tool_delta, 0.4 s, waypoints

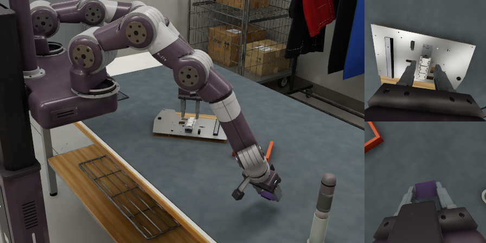R 282 786 1097, 40 82 42, 74 -2 -67, 54. L 50 770 1589, -1 100 0, -99 -1 16, 46. Base. Camera 845, 1 45 89, 100 -2 0

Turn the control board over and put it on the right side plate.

R523467479502484466497 L500500500500500500500 B500500500
